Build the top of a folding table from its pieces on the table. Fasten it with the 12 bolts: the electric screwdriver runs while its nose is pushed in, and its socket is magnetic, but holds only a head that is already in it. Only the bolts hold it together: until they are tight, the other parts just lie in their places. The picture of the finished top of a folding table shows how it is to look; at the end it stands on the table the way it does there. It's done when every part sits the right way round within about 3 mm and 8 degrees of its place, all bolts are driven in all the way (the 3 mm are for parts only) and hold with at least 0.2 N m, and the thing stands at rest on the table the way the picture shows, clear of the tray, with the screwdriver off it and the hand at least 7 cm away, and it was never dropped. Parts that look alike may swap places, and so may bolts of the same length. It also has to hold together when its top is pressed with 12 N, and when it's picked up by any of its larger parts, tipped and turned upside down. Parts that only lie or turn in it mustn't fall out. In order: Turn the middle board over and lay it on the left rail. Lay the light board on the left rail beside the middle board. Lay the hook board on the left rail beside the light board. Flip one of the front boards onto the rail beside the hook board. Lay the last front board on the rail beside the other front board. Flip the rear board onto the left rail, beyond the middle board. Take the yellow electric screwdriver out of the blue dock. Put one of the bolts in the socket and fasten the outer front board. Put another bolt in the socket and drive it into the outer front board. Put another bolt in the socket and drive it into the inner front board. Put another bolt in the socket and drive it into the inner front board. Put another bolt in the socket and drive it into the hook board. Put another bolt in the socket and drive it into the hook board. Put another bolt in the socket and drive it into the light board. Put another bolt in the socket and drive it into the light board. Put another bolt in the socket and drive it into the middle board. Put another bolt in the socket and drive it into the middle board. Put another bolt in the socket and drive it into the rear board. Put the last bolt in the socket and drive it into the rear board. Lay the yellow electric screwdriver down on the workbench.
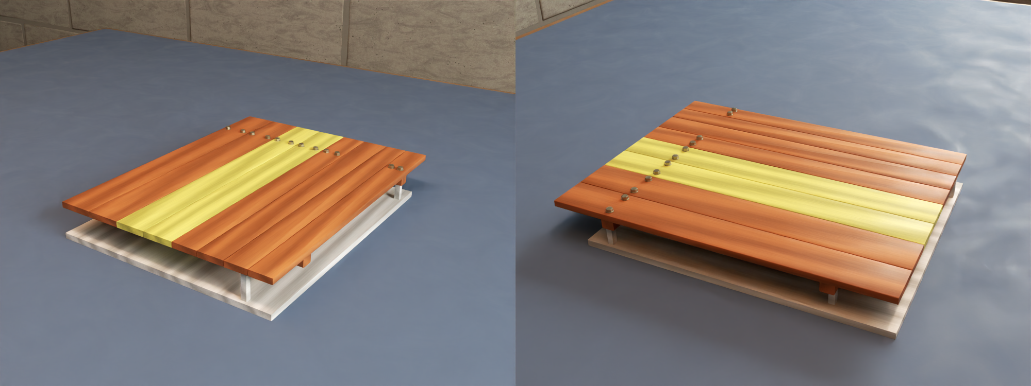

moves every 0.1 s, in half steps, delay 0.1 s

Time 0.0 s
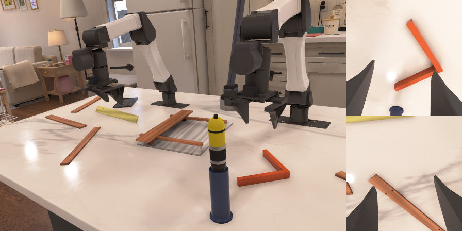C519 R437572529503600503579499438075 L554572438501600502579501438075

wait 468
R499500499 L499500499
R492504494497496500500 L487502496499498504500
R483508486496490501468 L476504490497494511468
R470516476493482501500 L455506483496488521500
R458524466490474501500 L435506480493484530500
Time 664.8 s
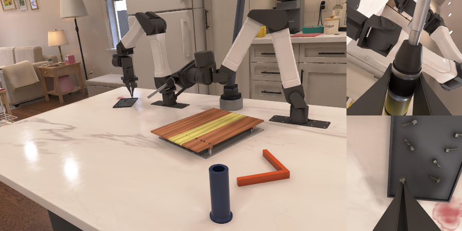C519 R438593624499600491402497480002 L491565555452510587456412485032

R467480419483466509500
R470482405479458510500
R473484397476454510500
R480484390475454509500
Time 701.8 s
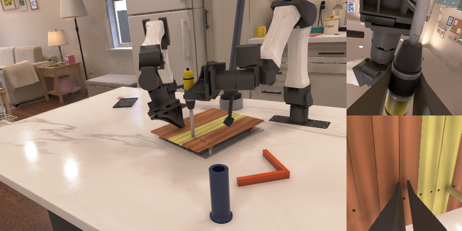C519 R500587487535591479570460442009 L501560463406506534467511406032

hold
L521592513
hold
hold
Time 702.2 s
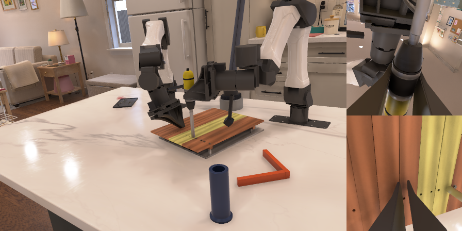C519 R500587487535591479570460442009 L501560463406506534467510406032

hold
hold
L521592516
L521594516
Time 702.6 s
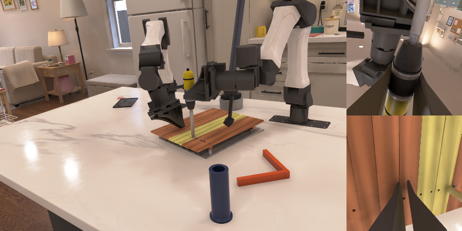C519 R500587487535591479570460442009 L501560463406506534467510406032

hold
hold
hold
hold
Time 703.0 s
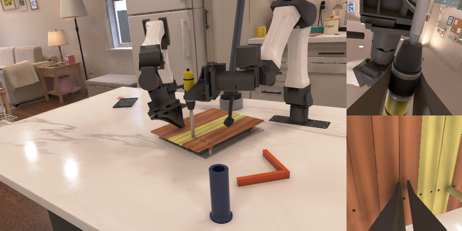C519 R500587487535591479570460442009 L501560463406506534467510406032

hold
L520594517
hold
hold
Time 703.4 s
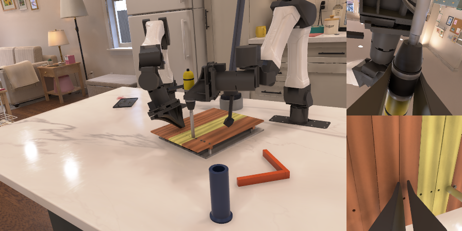C519 R500587487535591479570460442009 L501560463406506534467511406032

L523594514
hold
hold
L520594517
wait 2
L518588516
L514566514520500477500
L510542507513500484500
L506522506507500490500
L500504506503500497500
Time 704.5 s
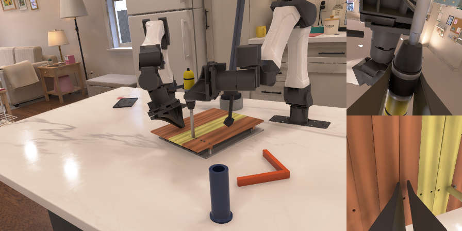C519 R500587487535591479570460442009 L501559463406505534467510406032

L499484501497500503500
L496466499492502508500
L493454499490502513500
L492442500487502516500
L492432497484502518500
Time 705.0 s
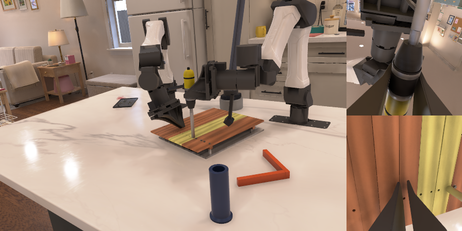C519 R500587487535591479570460442009 L501558464406504534466510406032

L493422499482504521500
L492412497479502524500
L490412499479502527500
L493424496482502524500
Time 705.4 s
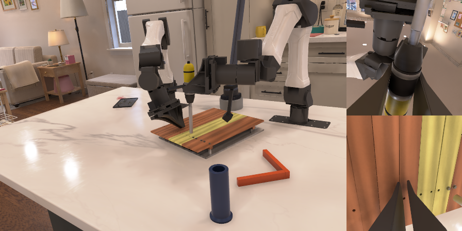C519 R500587487535591479570460442009 L501552463406501535465504406032

L494436497483502520500
L496450499489500511500
L497466500496500504500
L497476497499498499500
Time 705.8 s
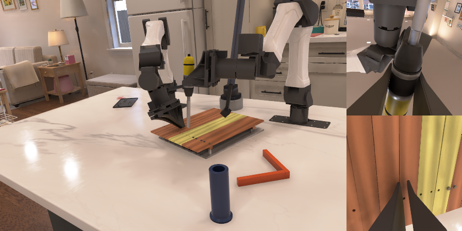C519 R500587487535591479570460442009 L501549463407499536464502407032

L497476497499498499500
L497470494496498504500
L494464497
hold
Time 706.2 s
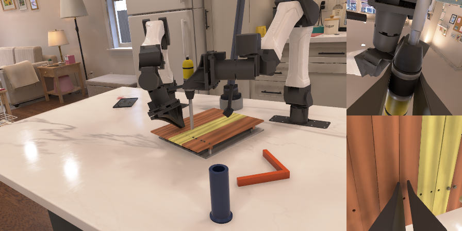C519 R500587487535591479570459441009 L501551464407504535465509407032

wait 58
R492552511511500508500
R492548508510500507500 L493458496
R493542507508500506500 L494456497
R497534506507500504500 L496456496
R499522504504500504500 L494454497489500511500
R496506501503500503500 L492454500489502511500
R487490504501504501500 L489458503486502514500
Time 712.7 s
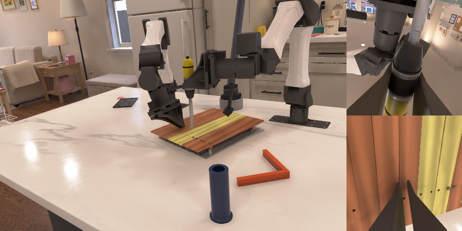C519 R500587487536591479570459442009 L501550464407504536465509407032

R475478509501506501500 L483462514480506517500
R455470511500510503500 L476466533475510520500
R432468520500516506500 L469474548469514523500
R414472527499520507503 L460478565463518525500
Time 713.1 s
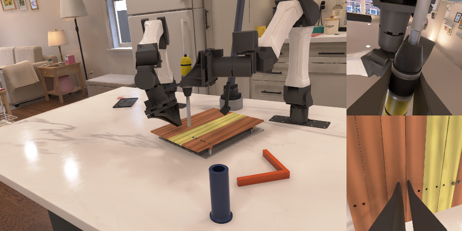C519 R496585489535592480568461438009 L499549467408504539461504408032

R402484538501524507503 L455484579459520527500
R398498548503526506496 L455484591456522530500
R401504557506526506500 L456480598456524533500
R404504565506528506500 L461476602458524537500
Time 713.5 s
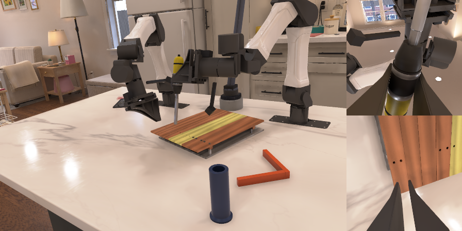C519 R477582495527593475558463428010 L492551483414504551449480416032

R408502569504528504500 L465474606459524538500
R410502574504528504500 L469472608460524542500
R410502576504528504500 L475470608462524544500
R417502581506528506500 L482472606465524544500
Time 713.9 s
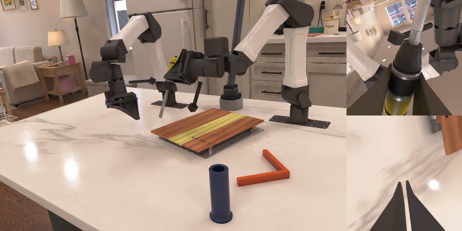C519 R458583508519594474544468416006 L487554505424505565441454434032

R421504588507530504500 L487472609466524545500
R427506591507530504500 L493476609469522545500
R429508596506532503500 L499478609472522548500
R435506599507532501500 L504480606475522548500
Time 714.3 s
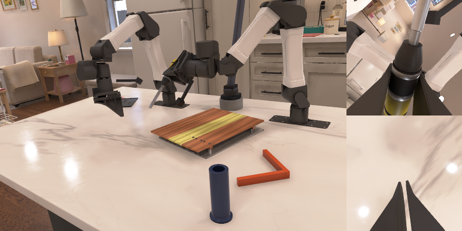C519 R442584525512596475526472407006 L486556526435507576442432456032

R441504602508532503500 L507482600477522548500
R448504606508532503500 L510482589480520545500
R456504612508532500500 L509482576484516541500
R463506613508532500500 L506478559489512537500
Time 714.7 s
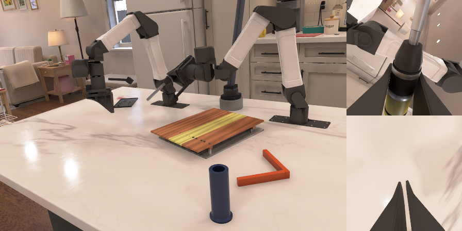C519 R430585545504597477504477403006 L489562546447508584450416477032

R470506612508534500500 L500472540493508533500
R477506613508534497500 L496466524497504528500
R480504616508534497500 L493458513
R487502617510534496500
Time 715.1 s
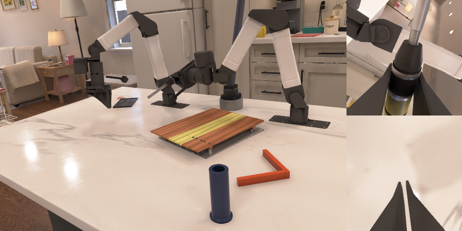C519 R423587566500598482481482403006 L491566555452510587456412486032

R497502616508536494500
R506502616508536494500
R513502615508536494500
R519502612507536493500
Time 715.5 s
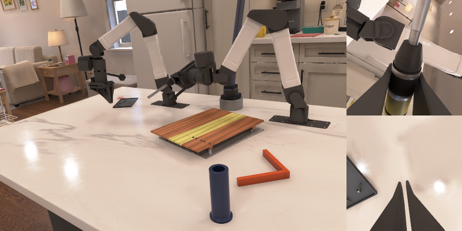C519 R420587589499599488457488411006 L492566555452510587456411486032

R523504607506536494500
R526510596504532493500
R528516582503526492500
R527522566503520492500
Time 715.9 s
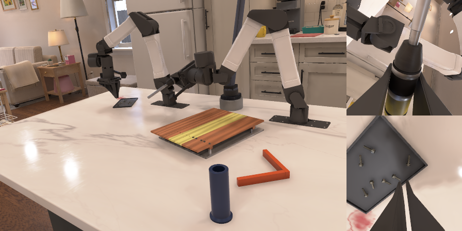C519 R424588610499600492436493423006 L492566555452510587456411486032

R520522548503514494500
R514522531501508496500
R510520516
R506516506
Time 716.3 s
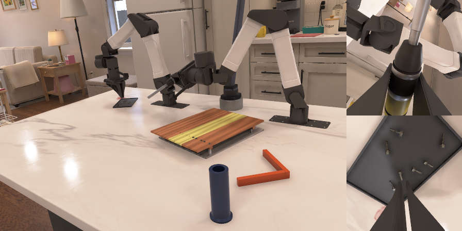C519 R427592620502600493428497431006 L492566555452510587456411486032

R503510503501500499500
hold
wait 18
R501506501
R500510500
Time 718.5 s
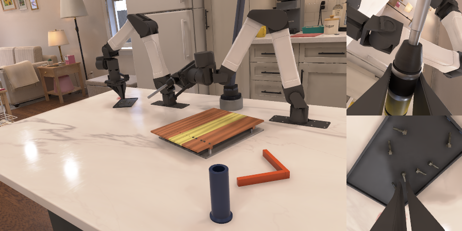C519 R428594621502600493428497431006 L492566555452510587456411486032

R501512501
R501516501
R501516501
R501514501
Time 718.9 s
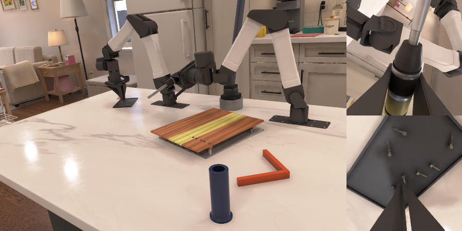C519 R428596621502600493428497431006 L492566555452510587456411486032

R501510501
R500508500
hold
hold
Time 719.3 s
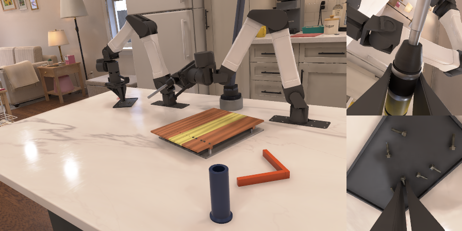C519 R427597621502600493428497431006 L492566555452510587456411486032

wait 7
R501508501
R501510501
R501510499
R500506500500500500500
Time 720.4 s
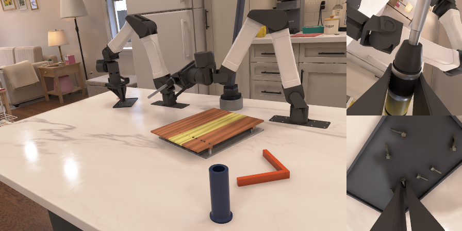C519 R428597621502600493428497431006 L492566555452510587456411486032

R501506501500500500497
hold
hold
hold
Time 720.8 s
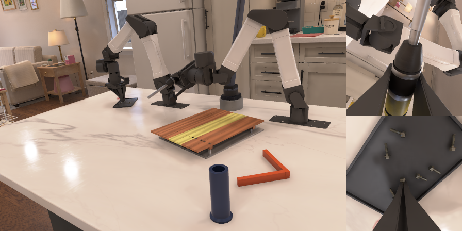C519 R427597621501600493428496431002 L492566555452510587456411486032

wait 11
R503504500
R503500500
R503492503
R501484501
R496476490499498501500
R493470482497496503500
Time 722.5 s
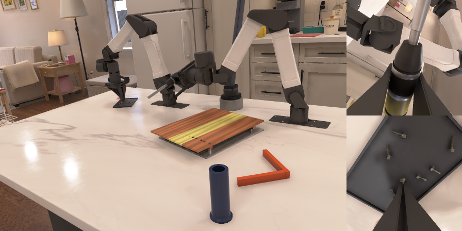C519 R428596620503600492428497431002 L492566555452510587456411486032

R489472460493490504500
R486476441487484504500
R486480421482480504500
R486482404479476504500
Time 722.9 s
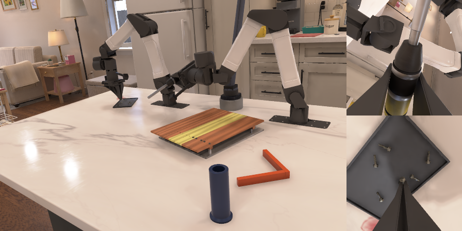C519 R426592611501599486434490426002 L492566555452510587456411486032

R491484393476474504500
R500484384473472501500
R514484384473472499500
R525482384472470497500
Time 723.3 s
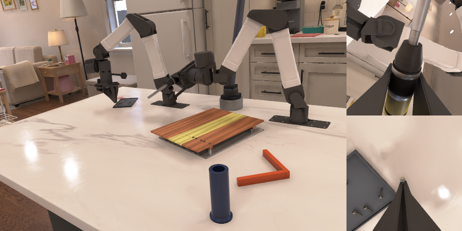C519 R424589590503595470449476417002 L492566555452510587456411486032

R537482384473470496500
R544480385473470493500
R554476390473470490500
R559472395473472490500
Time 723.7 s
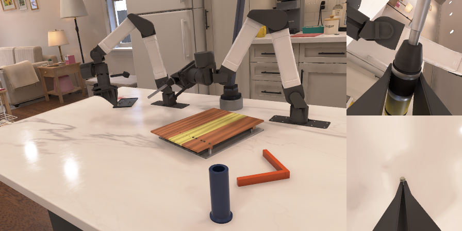C519 R430586567514588455466461414002 L492566555452510587456411486032

R566472400475472489500
R572472405475470486500
R579472415476470484500
R583470425479472484500
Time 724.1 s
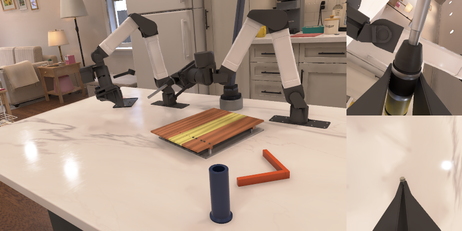C519 R442581548530578444481448417002 L492566555452510587456411486032

R583470442482476484500
R575472459484482487500
R562474474489486489500
R549478487493490490500
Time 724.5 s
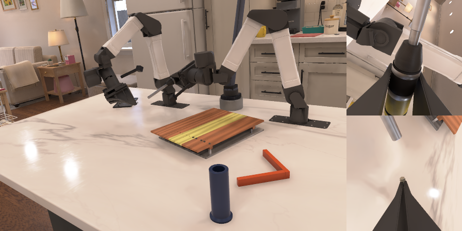C519 R457575537545567442489439421002 L492566555452510587456411486032

R537484494
R527488501
hold
hold
